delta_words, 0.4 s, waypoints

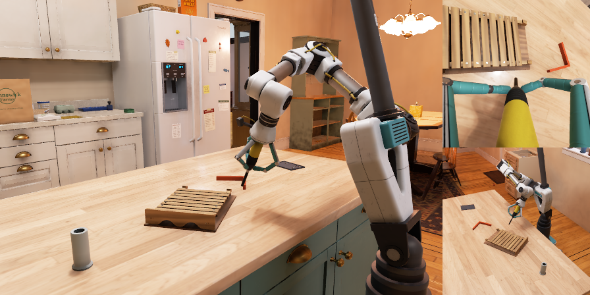R 87 316 1123, -26 89 37, 74 -6 67, 20, tips 0 -17 166, 15 8 166, -13 7 166. Base. Camera 446, 0 20 98, 100 1 0

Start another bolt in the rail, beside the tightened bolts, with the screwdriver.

R left 5 near 6 tipaway 0 close 15t500522485i473482477m519488485 B501389506
